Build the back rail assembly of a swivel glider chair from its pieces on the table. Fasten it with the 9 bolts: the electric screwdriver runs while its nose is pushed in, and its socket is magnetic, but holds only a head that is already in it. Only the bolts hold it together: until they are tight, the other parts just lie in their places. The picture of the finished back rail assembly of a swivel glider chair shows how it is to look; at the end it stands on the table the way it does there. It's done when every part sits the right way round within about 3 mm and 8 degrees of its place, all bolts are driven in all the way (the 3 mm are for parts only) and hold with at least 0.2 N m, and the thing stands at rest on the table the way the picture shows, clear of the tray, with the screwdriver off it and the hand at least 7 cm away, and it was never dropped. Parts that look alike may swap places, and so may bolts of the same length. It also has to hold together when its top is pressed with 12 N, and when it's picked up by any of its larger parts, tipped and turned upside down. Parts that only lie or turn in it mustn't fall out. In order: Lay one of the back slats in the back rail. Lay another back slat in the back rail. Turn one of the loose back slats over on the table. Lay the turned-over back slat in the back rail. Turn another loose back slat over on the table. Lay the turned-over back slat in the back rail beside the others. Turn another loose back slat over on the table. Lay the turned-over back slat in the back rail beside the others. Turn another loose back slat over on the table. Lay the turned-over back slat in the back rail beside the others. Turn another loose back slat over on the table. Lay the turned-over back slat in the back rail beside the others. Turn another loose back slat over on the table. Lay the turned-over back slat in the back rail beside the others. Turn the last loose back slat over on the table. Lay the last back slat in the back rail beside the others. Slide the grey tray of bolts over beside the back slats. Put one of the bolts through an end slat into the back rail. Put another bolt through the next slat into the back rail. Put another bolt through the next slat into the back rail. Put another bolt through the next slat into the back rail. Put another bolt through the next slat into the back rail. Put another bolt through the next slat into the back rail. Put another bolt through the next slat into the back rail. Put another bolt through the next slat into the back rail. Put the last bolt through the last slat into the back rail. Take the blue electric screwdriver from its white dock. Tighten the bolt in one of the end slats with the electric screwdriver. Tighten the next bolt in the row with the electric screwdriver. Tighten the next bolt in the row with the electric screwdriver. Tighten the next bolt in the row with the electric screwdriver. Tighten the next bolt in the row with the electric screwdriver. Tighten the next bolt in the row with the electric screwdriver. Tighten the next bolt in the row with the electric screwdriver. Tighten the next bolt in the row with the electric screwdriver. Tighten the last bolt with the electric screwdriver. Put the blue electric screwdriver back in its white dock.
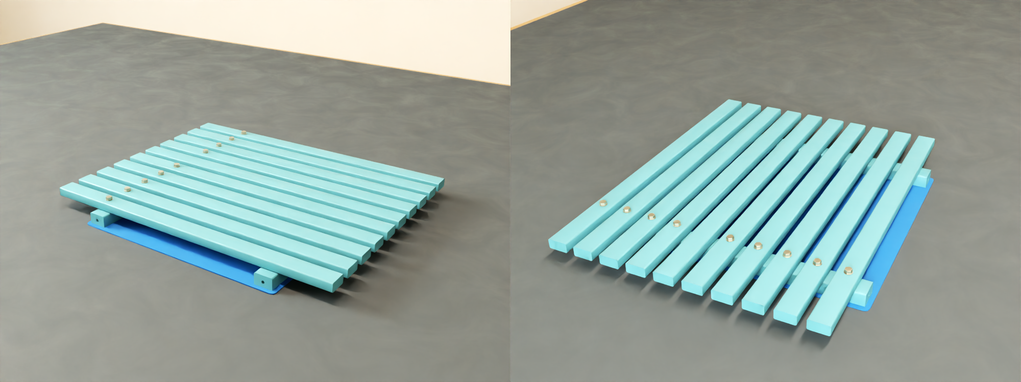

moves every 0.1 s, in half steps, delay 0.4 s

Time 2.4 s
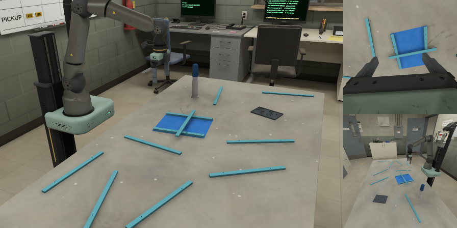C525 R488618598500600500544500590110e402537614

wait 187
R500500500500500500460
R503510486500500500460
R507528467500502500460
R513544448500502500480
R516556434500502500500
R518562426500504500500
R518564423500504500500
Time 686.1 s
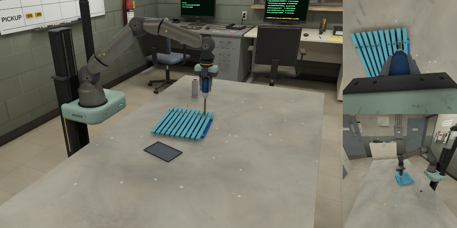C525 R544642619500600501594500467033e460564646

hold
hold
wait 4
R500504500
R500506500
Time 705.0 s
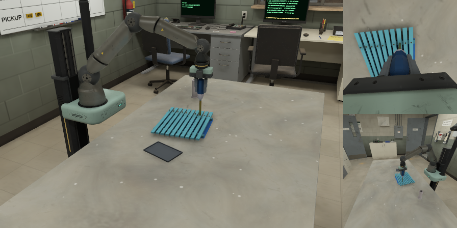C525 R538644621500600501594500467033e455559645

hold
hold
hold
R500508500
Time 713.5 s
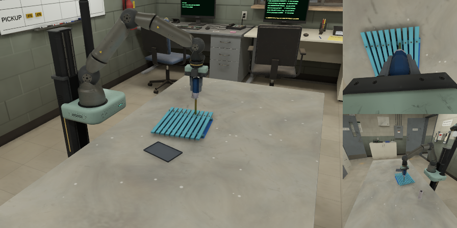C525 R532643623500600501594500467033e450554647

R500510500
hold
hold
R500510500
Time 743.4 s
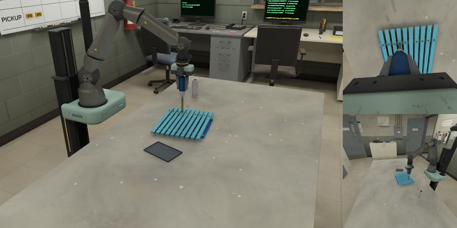C525 R514643629500600501594500467033e436544648

hold
R500510500
hold
hold
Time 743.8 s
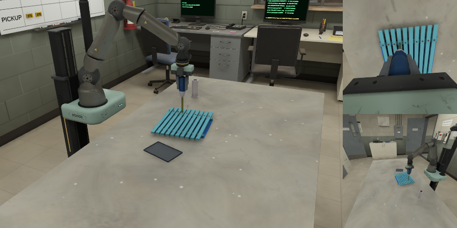C525 R514643629500600501594500467033e436545648

hold
R500510500
hold
hold
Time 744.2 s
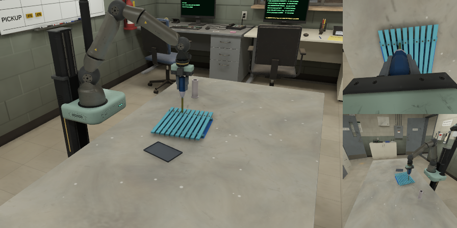C525 R514643629500600501594500467033e436545648

R500510500
hold
R500510500
hold
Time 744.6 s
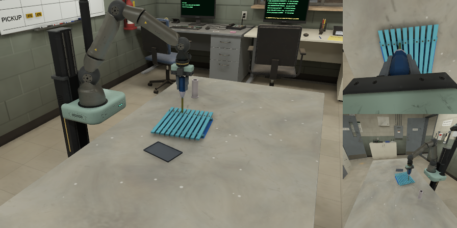C525 R514643629500600501594500467033e436545648

R500510500
hold
R500510500
hold
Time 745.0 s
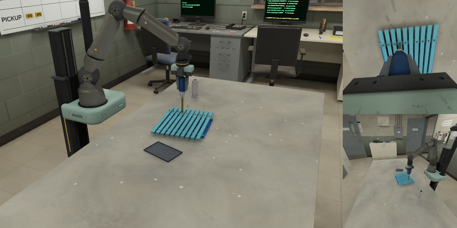C525 R514644629500600501594500467033e436545648

R500510500
hold
R500510500
hold
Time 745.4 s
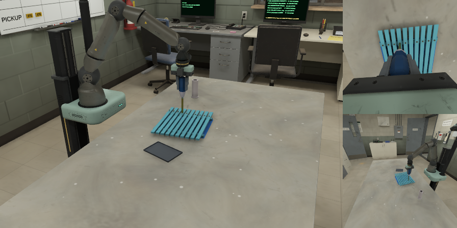C525 R514644629500600501594500467033e436545648

R500510500
hold
R500510500
hold
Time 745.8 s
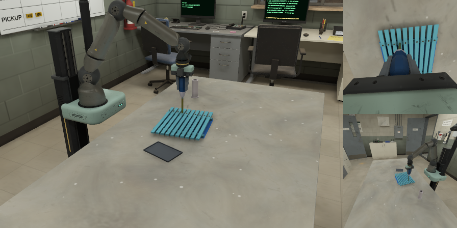C525 R514644629500600501594500467033e436545648

R500510500
R500512500
hold
hold
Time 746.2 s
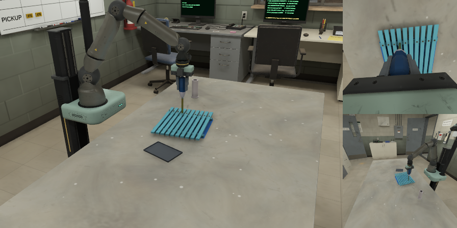C525 R514644629500600501594500467033e436545648

R500510500
hold
hold
hold
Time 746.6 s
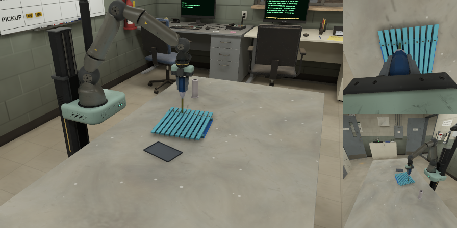C525 R514644629500600501594500467033e436545648

hold
hold
R500512500
hold
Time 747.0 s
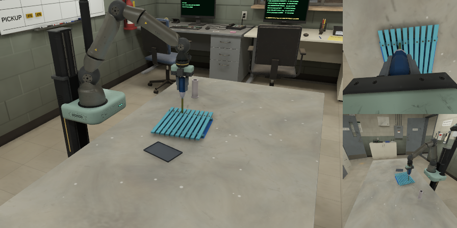C525 R514644629500600501594500467033e436545648

hold
hold
hold
hold
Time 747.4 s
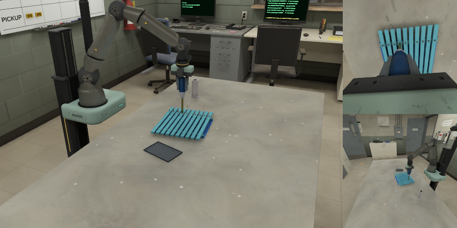C525 R514644629500600501594500467033e436545648

hold
hold
hold
hold
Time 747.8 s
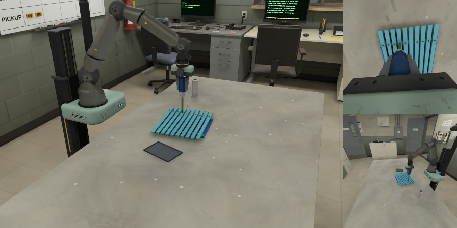C525 R514644629500600501594500467033e436545648

hold
hold
hold
R500508500
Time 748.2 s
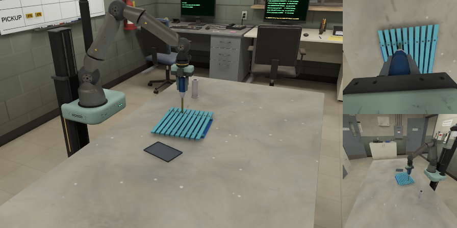C525 R514644629500600501594500467033e436545648

R500500500
R498488501
R498478501
R492472503
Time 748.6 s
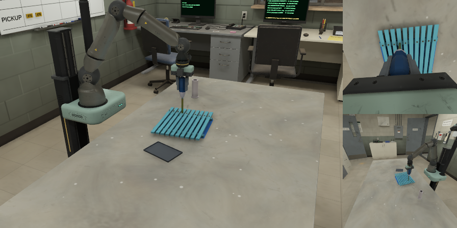C525 R514644629500600501594500467033e436545648

R478476507
R472490509
R477502508
R487508506
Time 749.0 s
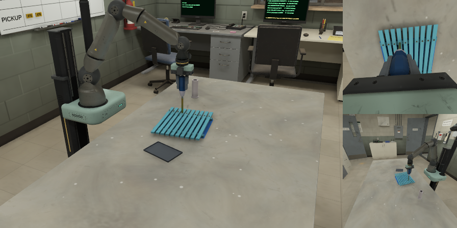C525 R514642629500600501594500467033e435544648

R495502503
hold
hold
hold
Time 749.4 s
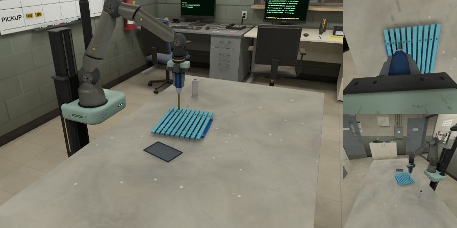C525 R509639631500600501594500466033e430541649

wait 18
R500500500
R500504500
R500506500
R500506500
R500504500
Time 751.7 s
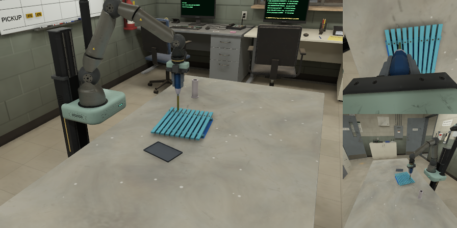C525 R509640631500600501594500467033e429541649

R500508500
R500512500
R500512500
R500510500
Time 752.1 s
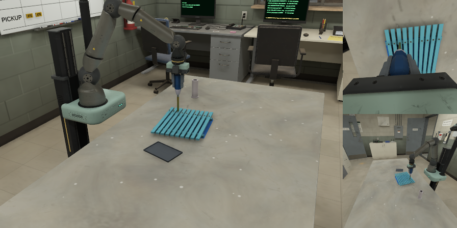C525 R509641631500600501594501466033e430542649

hold
R500502500
R500498500
hold
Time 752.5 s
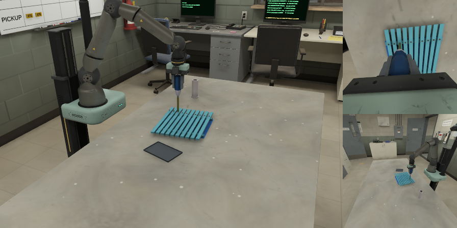C525 R509642631500600501594501467033e431542649

hold
hold
hold
hold
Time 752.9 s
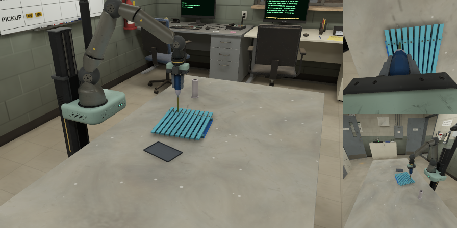C525 R509642631500600501594501467033e430542649

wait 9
R500504500
R500508500
R500508500
R500508500
R500508500
R500508500
R502510499
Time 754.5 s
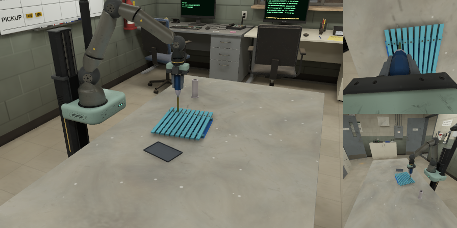C525 R508642631500600501594501466033e430542649

hold
R500508500
R500508500
R500510500
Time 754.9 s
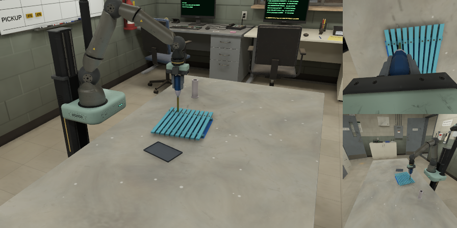C525 R508643631500600501594500467033e431542649

hold
R500510500
hold
hold
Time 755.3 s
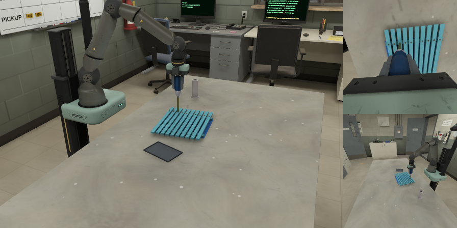C525 R508643631500600501594501467033e431542649

hold
R500510500
hold
hold
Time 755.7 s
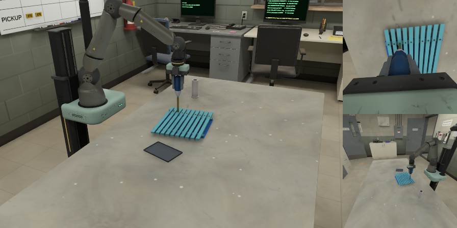C525 R508643631500600501594501467033e431542649

R502510499
hold
R500512500
R500510500
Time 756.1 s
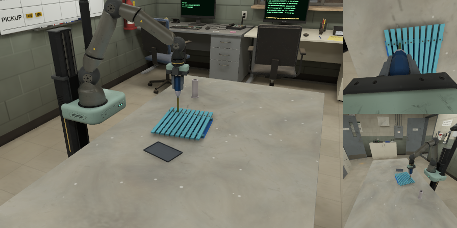C525 R508643631500600501594500467033e431542649

hold
hold
hold
hold
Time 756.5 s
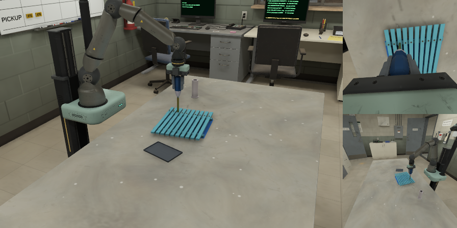C525 R509643631500600501594501467033e431542649

R500510500
hold
R500512500
hold
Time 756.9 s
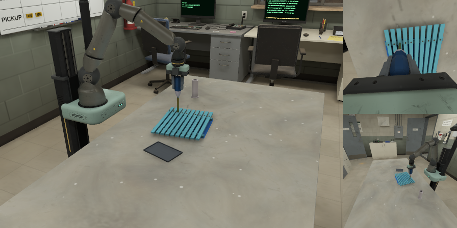C525 R509643631500600501594501467033e431542649

hold
hold
hold
hold
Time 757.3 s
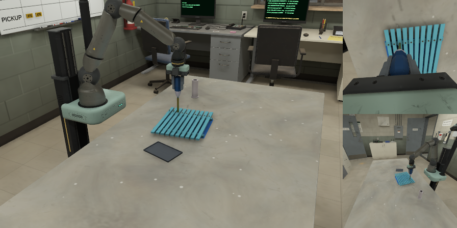C525 R508644631500600501594501467033e431542649

hold
hold
hold
R500512500
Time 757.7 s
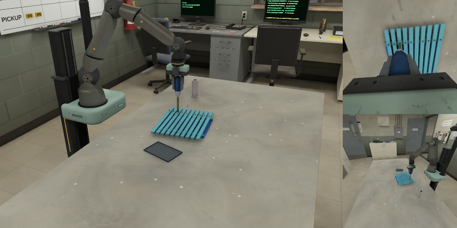C525 R508644631500600501594501467033e431542649

hold
R500510500
hold
hold
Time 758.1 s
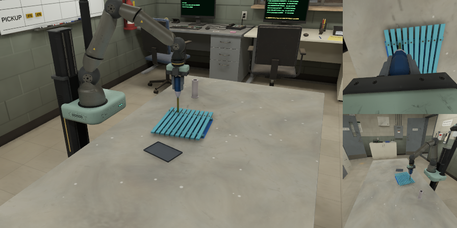C525 R508644631500600501594501467033e431542649

hold
R502510499
hold
R500510500
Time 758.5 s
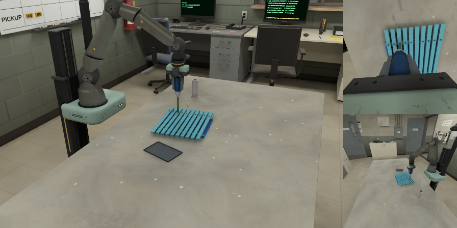C525 R508644631500600501594501467033e431542649

hold
hold
hold
hold
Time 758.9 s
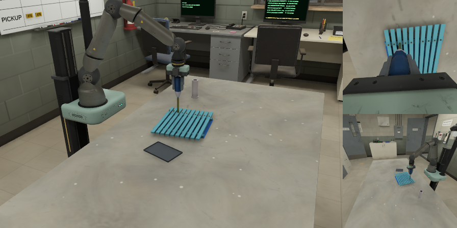C525 R509644631499600501594501467033e432542649

hold
R500512500
hold
hold
hold
